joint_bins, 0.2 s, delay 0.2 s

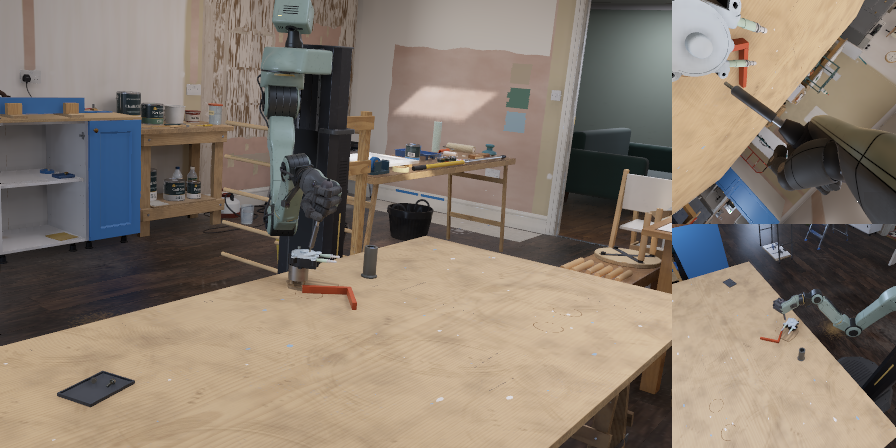R joints -50 21 115 14 -59 -108, 521 541 245, 90 43 -8, -43 87 -23, 0, tips 44 75 124, 27 47 79, 8 46 79, -13 43 72. Torso joints 505. Base. Camera 1903 1707 615, -77 -60 -22, -63 77 7

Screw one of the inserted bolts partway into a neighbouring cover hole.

125 128 126 120 129 130 0 128 128 128 128 128 128 127 128 128 128 128 128 128 128 128 128
